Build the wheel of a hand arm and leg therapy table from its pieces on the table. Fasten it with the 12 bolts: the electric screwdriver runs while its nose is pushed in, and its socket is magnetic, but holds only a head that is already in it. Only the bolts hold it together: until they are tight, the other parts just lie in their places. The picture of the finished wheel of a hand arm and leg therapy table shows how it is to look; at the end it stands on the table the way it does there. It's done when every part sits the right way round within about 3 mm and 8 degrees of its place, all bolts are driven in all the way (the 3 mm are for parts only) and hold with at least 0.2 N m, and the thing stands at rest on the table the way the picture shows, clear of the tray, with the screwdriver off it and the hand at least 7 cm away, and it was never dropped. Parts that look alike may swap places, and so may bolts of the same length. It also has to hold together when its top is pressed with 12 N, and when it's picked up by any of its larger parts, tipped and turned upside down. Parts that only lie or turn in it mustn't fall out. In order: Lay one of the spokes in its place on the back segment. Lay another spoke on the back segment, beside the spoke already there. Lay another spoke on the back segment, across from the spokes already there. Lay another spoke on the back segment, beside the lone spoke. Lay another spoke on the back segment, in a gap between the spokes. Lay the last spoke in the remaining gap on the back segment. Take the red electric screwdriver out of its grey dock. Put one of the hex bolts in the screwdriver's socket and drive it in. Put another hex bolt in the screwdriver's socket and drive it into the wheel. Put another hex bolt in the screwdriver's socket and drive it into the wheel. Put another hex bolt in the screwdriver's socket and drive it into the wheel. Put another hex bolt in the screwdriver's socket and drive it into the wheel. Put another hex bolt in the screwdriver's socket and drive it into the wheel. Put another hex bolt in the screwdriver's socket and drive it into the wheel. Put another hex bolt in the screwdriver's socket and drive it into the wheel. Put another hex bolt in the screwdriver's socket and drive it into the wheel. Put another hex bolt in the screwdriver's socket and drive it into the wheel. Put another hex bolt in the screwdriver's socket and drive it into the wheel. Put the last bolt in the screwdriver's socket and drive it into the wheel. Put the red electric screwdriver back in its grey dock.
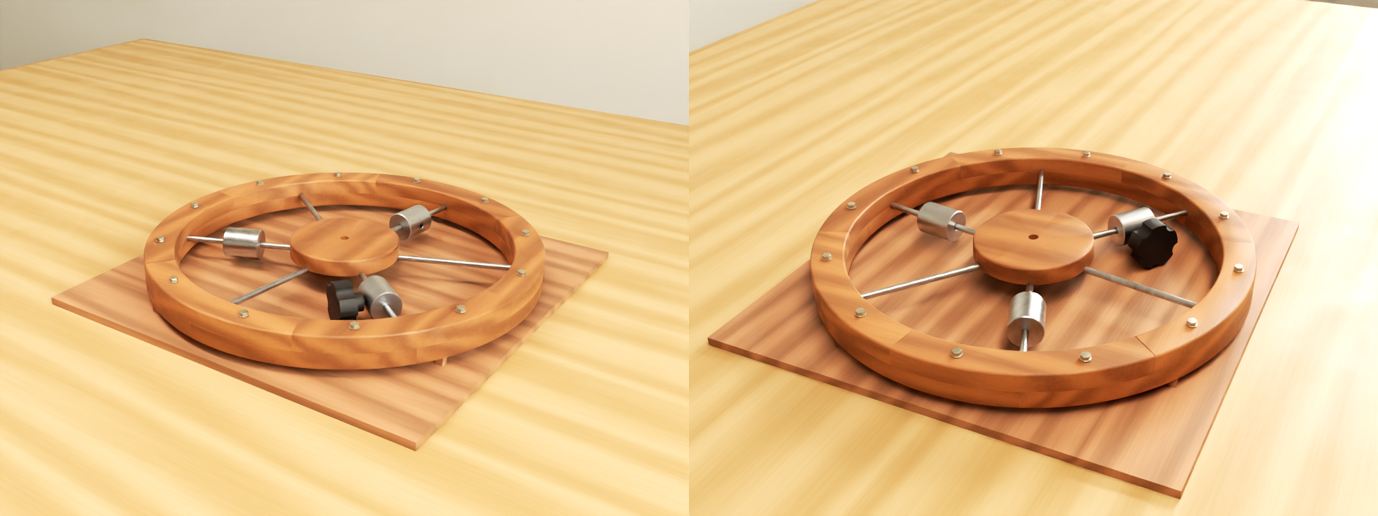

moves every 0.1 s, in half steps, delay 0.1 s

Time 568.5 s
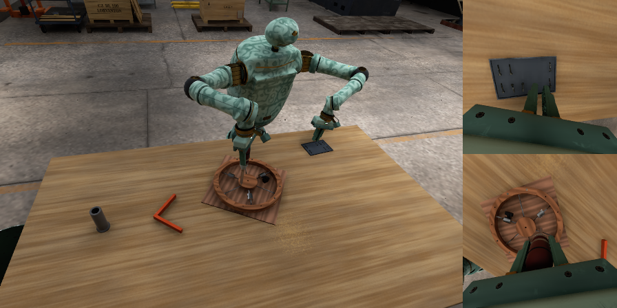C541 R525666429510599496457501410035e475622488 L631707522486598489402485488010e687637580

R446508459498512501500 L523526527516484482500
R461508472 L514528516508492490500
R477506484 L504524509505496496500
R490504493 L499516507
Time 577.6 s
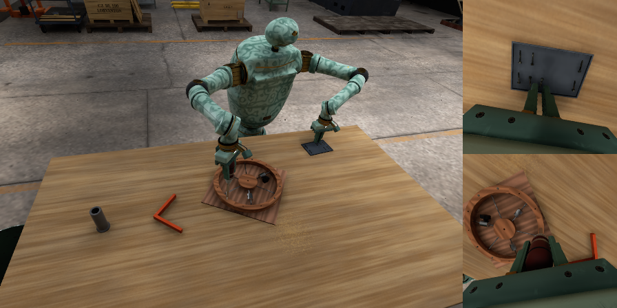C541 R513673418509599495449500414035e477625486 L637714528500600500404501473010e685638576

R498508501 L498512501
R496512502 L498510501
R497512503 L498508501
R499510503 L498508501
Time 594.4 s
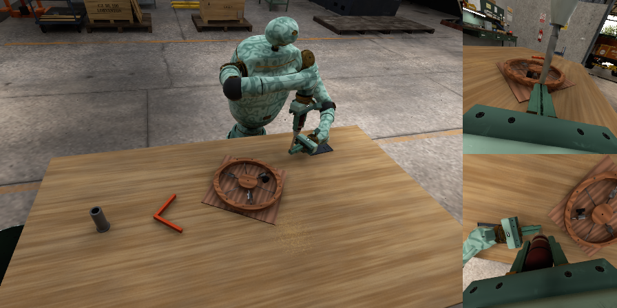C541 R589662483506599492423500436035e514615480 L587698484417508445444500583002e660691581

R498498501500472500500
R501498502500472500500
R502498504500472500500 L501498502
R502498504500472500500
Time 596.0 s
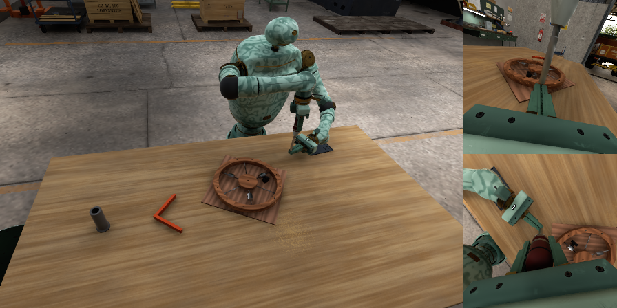C541 R589662484510599500502500400035e511614480 L587698484417508445444500583002e660691581

R498500501500480500500
R498498501500486500500
hold
hold
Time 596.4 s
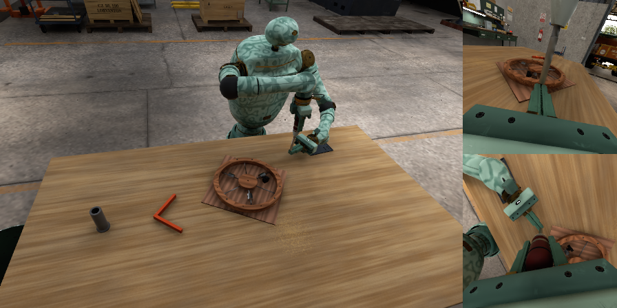C541 R588662484511599502514500401035e511615480 L587698484417509445444500583001e660691581

hold
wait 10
R501498502
L499500503500500500514
L499498503500500500509
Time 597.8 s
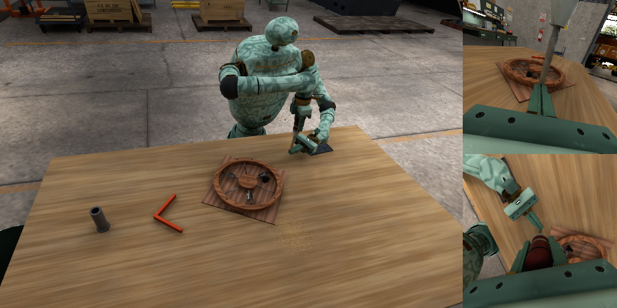C541 R589662484510599502515500401035e511615480 L587698484417509445444500583001e660691581

hold
hold
L501500502
R497496499 L506500504499500498500
R493496499 L513500509498502495500
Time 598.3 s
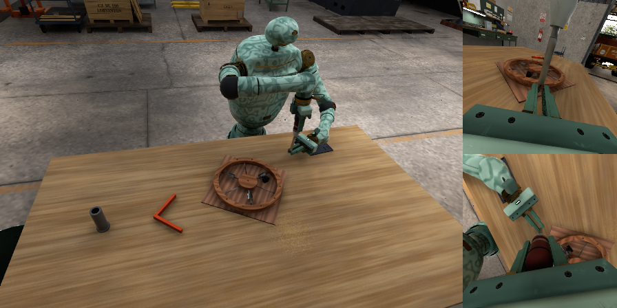C541 R589662484511599502515500401035e511615480 L587698484417509445444500583010e661691581

R479496492500502500500 L524502518494504483500
R463498482500504500500 L535504524491506471500
R441502467500508500500 L542504525488510459500
R422504459500514500500 L545508526486512449500
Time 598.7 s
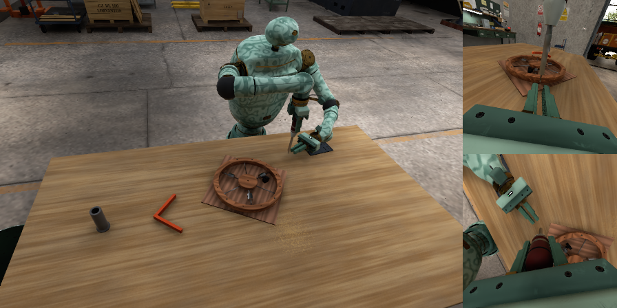C541 R583662481511599501512500401035e503615480 L593699488418519447448513585010e670684583

R410502451501518502500 L551510525485516443500
R405500451501520502500 L553510524485518443500
R406500453500522500500 L554510526485522443500
R408502458500524500500 L552512527488526444500
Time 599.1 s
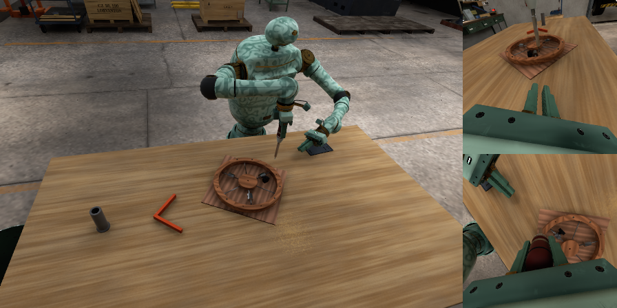C541 R564663470511599500499500400035e485618484 L605702493425546452470540586010e680669583

R409502456501524502500 L552510527490530443500
R410502451499522503500 L551508525490532445500
R411504448498522501500 L554506528494534448500
R412504448500522500500 L556506532497536449500
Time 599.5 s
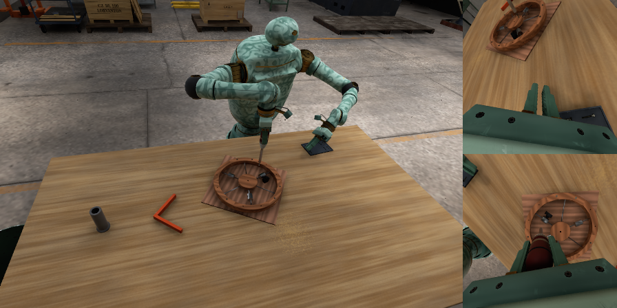C541 R544665459510599498482500402035e471622490 L616704499441571462509552585010e685656582

R414502447500522500500 L554506532497540451500
R414498447499522503500 L554506532500542452500
R411498448499524503500 L554506532504544452500
R408502452500524500500 L554506532508544455500
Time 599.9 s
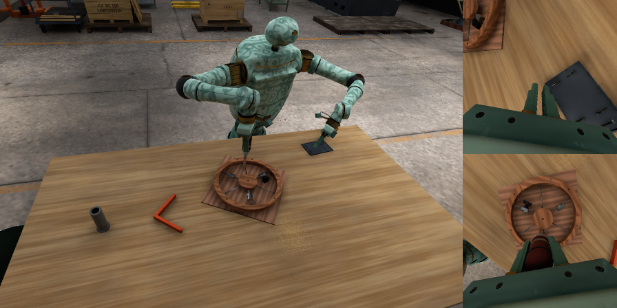C541 R528666449510599497468501405035e465624494 L627705505458587474546545577010e686647580

R410506453500520500500 L553506531510546458500
R417508457498518501500 L555504530512548459500
R430508466498514501500 L554506526514544463500
R445508477498510501500 L544512524513538470500
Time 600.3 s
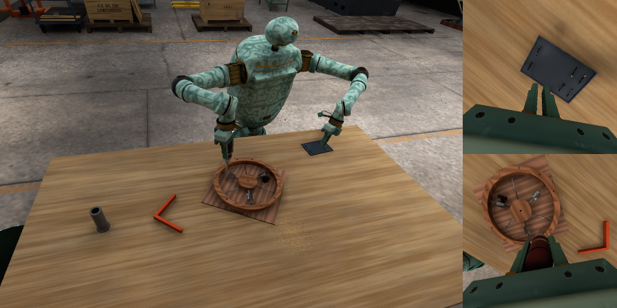C541 R507668437510599495452501412035e459627498 L641707512485599492583517554010e685634576

R466508483 L531522519510528478500
R484506490 L518528511507518486500
R494502496 L510528507503510492500
L502522505
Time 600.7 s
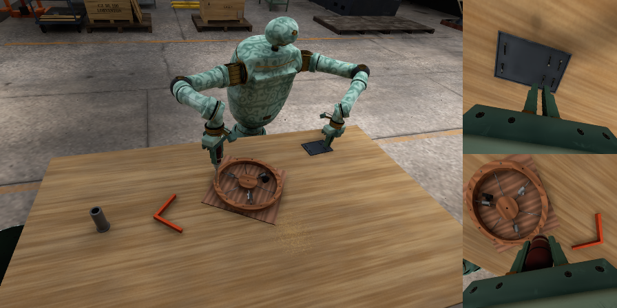C541 R500670434509599495449500414035e459628498 L647712515499600500593501538010e683633573

hold
L498502501
hold
hold
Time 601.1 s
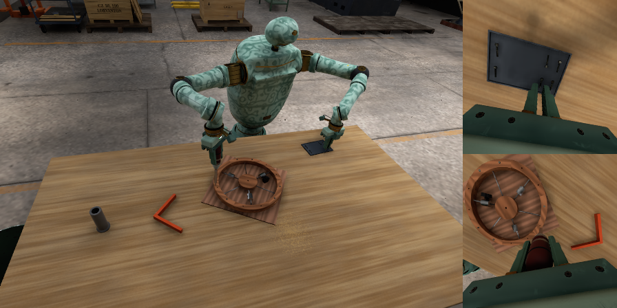C541 R500670434509599495449500414035e459628499 L647714515500600500593500537010e683634573

L501498502
hold
hold
hold
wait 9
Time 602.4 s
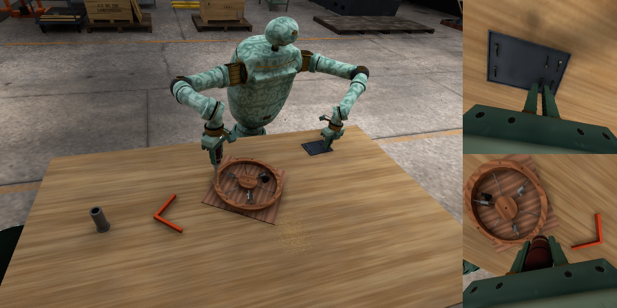C541 R500670434509599495449500414035e459628498 L647714515500600500593500537010e683634573

hold
hold
hold
hold
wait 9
